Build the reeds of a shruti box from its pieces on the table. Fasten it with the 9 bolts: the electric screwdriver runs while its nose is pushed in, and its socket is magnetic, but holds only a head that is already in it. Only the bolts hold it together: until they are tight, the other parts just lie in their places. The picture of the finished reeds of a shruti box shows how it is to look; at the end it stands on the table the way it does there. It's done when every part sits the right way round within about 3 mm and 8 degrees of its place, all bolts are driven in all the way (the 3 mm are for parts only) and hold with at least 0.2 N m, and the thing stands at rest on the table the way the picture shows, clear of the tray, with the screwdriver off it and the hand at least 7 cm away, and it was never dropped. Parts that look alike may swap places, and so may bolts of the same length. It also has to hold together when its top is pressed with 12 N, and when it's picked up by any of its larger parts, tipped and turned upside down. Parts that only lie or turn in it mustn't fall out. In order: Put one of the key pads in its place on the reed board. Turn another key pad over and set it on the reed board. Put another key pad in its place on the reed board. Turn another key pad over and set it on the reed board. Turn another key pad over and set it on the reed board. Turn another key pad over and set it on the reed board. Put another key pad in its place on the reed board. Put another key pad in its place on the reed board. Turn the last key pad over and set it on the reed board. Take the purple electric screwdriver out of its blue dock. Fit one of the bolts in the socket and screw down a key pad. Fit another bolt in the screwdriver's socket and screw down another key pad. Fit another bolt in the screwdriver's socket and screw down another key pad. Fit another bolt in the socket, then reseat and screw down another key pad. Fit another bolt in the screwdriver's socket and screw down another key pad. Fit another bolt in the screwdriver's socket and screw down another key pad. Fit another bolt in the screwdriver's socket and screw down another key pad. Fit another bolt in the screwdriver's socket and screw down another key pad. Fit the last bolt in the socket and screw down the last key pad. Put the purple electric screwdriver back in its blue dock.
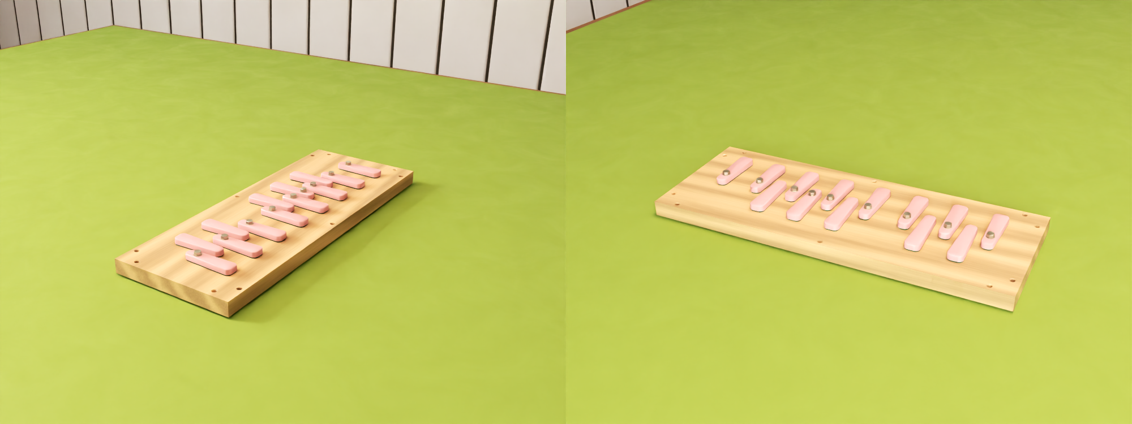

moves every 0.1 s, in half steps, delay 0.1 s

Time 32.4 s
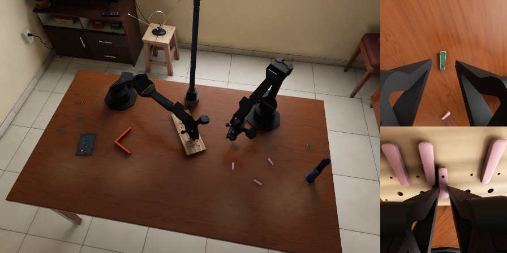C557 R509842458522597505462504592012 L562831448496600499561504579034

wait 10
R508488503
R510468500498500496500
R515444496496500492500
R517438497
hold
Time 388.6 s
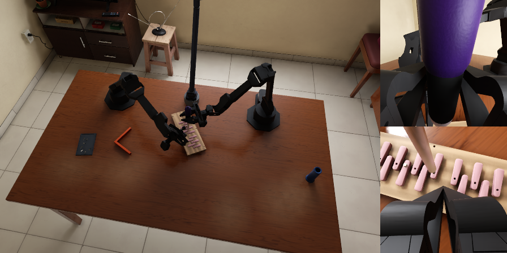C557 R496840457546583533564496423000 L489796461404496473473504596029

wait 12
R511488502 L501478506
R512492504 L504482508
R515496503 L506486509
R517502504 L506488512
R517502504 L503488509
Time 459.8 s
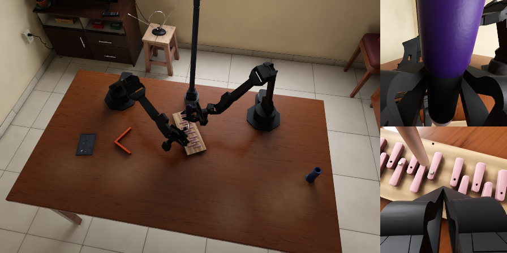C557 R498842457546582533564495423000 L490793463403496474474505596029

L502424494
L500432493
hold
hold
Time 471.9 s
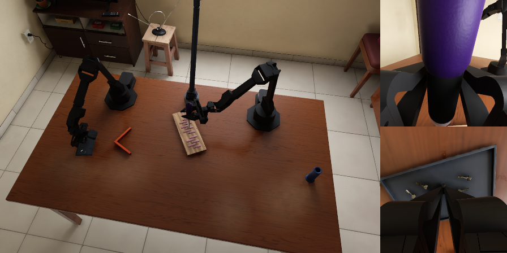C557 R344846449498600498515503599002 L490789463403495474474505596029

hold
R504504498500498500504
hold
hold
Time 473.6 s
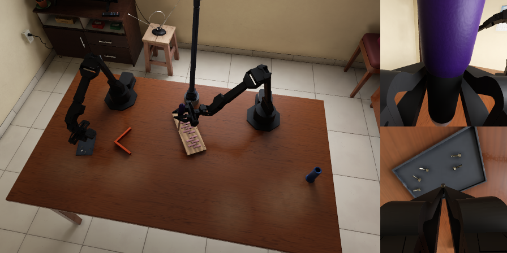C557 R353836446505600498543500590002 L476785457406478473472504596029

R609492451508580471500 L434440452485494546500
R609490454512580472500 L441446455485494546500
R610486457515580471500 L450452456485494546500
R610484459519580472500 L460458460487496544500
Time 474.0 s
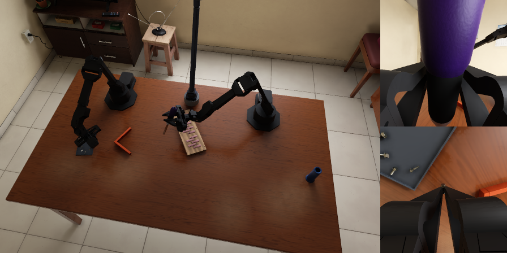C557 R370836440520598499579485560002 L465782450413459473469504595029

R613482463523578474500 L471460465486496541500
R615482470525578474500 L479462471488496535500
R617480474530576474500 L489462478491496530500
R618478480533574474500 L496462485493498524500
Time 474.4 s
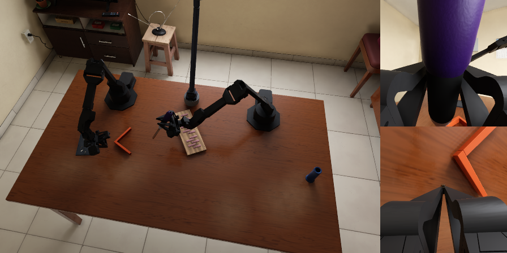C557 R387836436533594501593467515002 L459782445421444474466503594029

R619476482537574474500 L501460488494498520500
R620476488540572477500
R621476491545570477500 L506456492495498514500
R621474493548566480500
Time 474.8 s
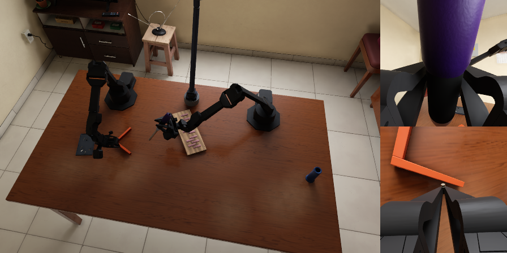C557 R405835435546588506584458466002 L458783444425440474466503594029

R620472495551564479500
R618470498554564481500 L508458496
R614468501555560484500
R610466503555556487500
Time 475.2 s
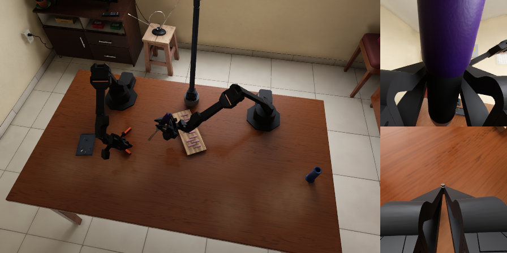C557 R422833436558580512559469426002 L458782444425439474466503594029

R599466505550546488500
R586464506541538489500
R567454502526524491500
R549444500510514492500
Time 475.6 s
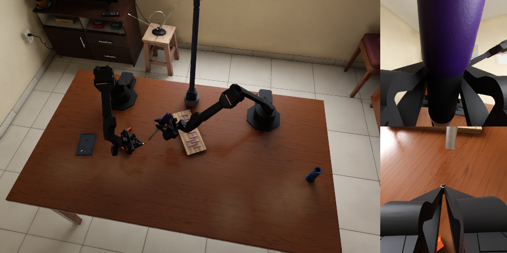C557 R437830438566573518535492407002 L458782444425439475466503594029

R534444497
R522448496
hold
hold
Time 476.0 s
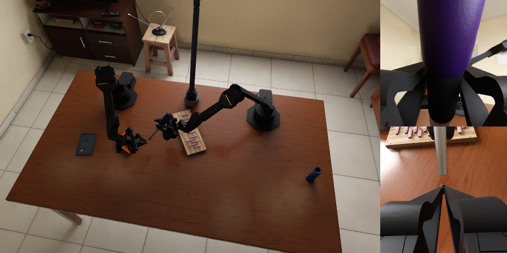C557 R441827439568571520531497405002 L458782444425439475466503594029

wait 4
L508456498
L509452501
L509450501495500511500
hold
hold
hold
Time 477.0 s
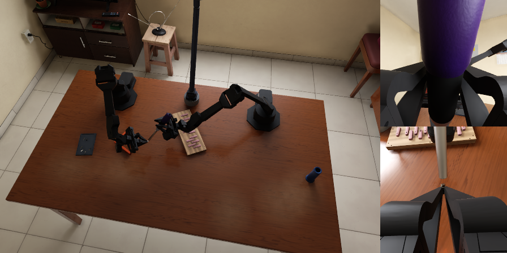C557 R441827439568571520531497405002 L458782444425439475466503594029

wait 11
R508462491
R511460491
R513456492
R515452493
R516452494
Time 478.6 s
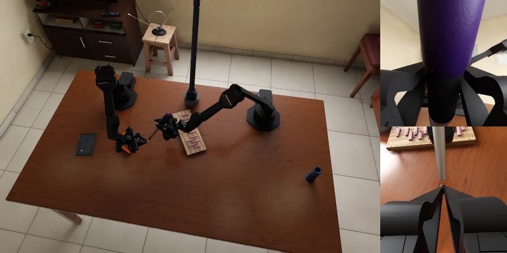C557 R441826439568571520531497405002 L458782444425439475466503594029

R516452494
R515454493
hold
R512458494
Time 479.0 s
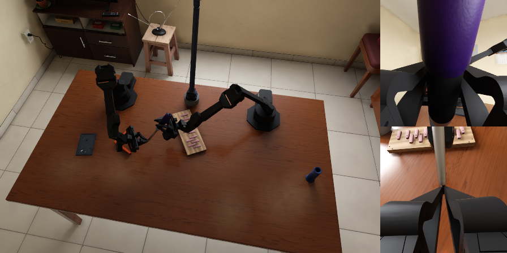C557 R442825439568571520531497405002 L458782444425439475466503594029

R513458495
R513456495
R515456496
R515456496
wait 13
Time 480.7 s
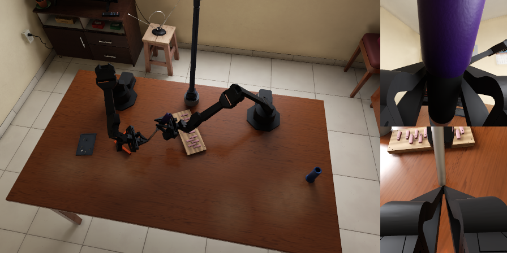C557 R442824439567571519531497405002 L458782444425438475466503594029

R516458499
R516460501
R517462504
R519466508
L507454500
hold
R517466507
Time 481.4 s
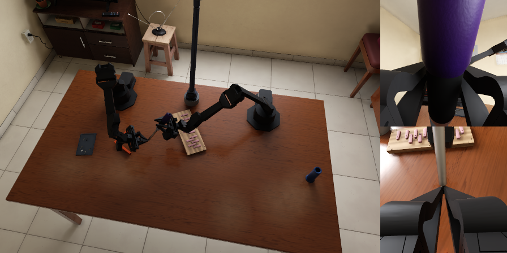C557 R442824439567571519530496405002 L458782444425438475466503594029

hold
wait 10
R521464505 L507458497499498509500
R525460505492496494500 L507462497
R532452507491496492500 L504470498499500504500
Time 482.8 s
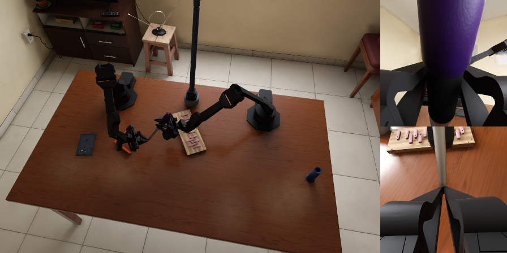C557 R442824440567572518530496405002 L458782444426438475466503594029

R539444507491496489500 L499478497499500502500
R545440509 L498484499
R549436510492494487500 L498488499500500500500
R552436509 L498490499
hold
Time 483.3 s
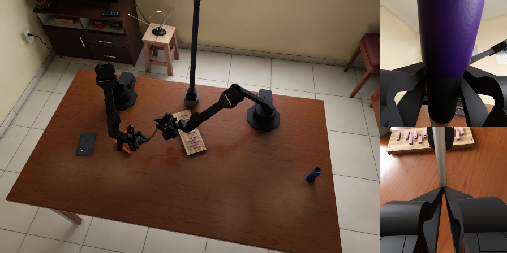C557 R443824440568571518530496405002 L458782444425439475466503594029

hold
hold
hold
hold
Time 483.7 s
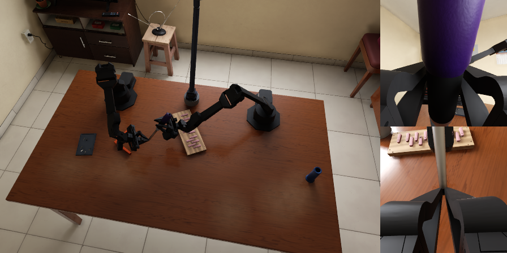C557 R443823440568571519530497405002 L458782444425439475466503594029

hold
hold
hold
hold
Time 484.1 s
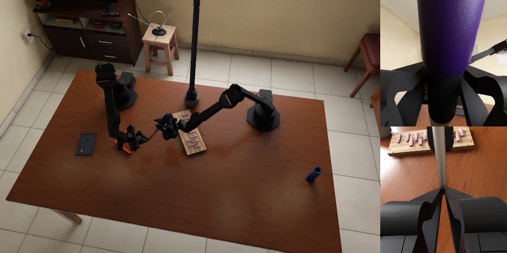C557 R443823440568571519530497405002 L458782444425439475466503594029

hold
hold
R542446507490494490500 L500484500499500502500
R532452503488496492504 L503474499499500504500
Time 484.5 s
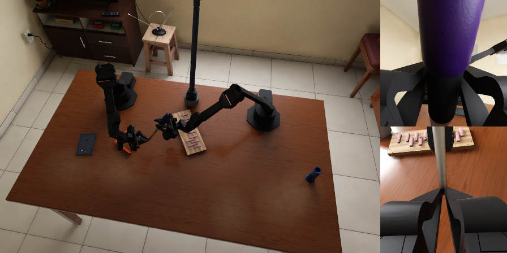C557 R443823440568571519530497405002 L458782444425439475466503594029

R522460500489496495500 L506464502497500508500
R511464498489498498500 L508456503496500509500
R507466497 L508452503
R508466498 L508452503496500509500
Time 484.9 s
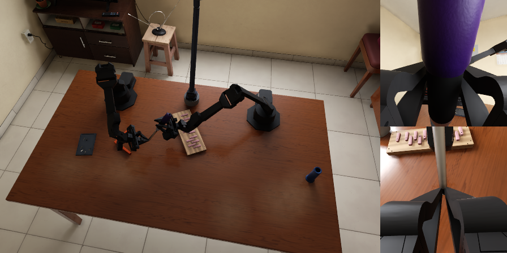C557 R443824440568571518529496405002 L458782444425439475466503594029

hold
hold
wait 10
R509466497491498499514
R509466497491498499511
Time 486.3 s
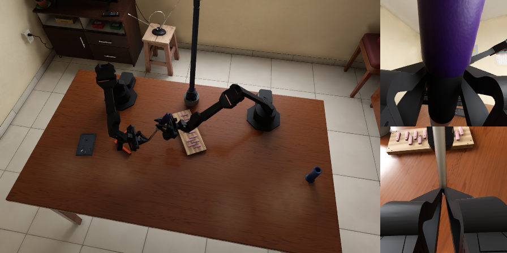C557 R443824440568571518530496405003 L458782444425439475466503594029

hold
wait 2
R506466495491500496500
hold
hold
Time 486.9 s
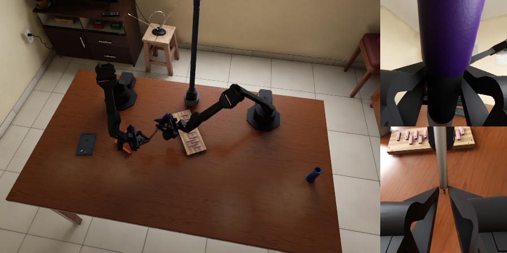C557 R443823440567572518530496405013 L458782444425439475466503594029

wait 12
L511448502
L517438504
R503474495 L526426508
R496494495494500498500 L533418513498500503500
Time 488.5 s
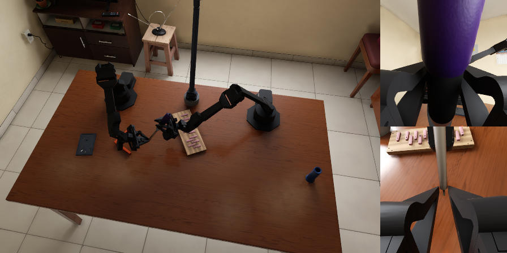C557 R443823440567572518530496405013 L458783444424440475466503594029

R492514497497500501503 L541408518501500496500
R511528502501502506500 L549414521505500486500
R539536507502502508496 L556430524508500478500
R583526513499504512500 L566446528509500472500
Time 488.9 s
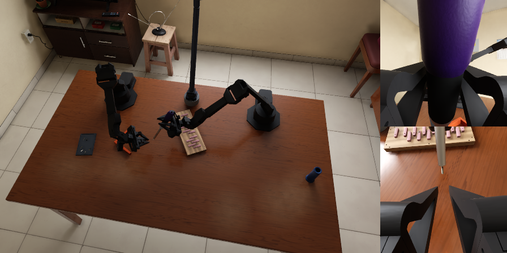C557 R443827439566573517529496404010 L463780446418450472466503594029

R624514525495502514500 L573458531509500470500
R646508535494502513500 L581470534509500470500
R650504543490502510500 L588480534509500470500
R645500546490504508500 L593490537509500470500
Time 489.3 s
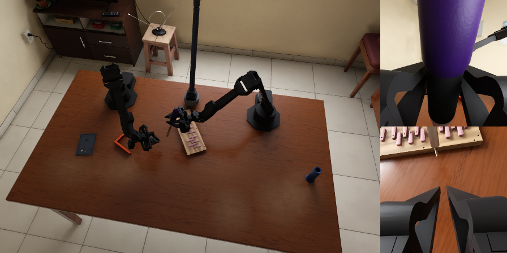C557 R463832445560578516527499404009 L474783450409472469467504594029

R639496552488504506497 L596496537509500470500
R635490559488504504500 L589500530509500477500
R628486561489504502497 L575504518506500485500
R614490557489504498500 L554512506503500492500
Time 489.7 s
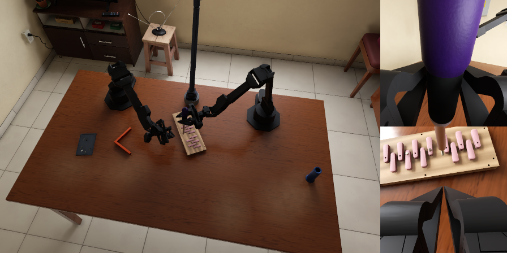C557 R483834455556582512524497403000 L487790454406492468468505594029

R596498544 L537514496501500498500
R571506527 L524502490
R551508511 L514488490
R536502501 L507482493
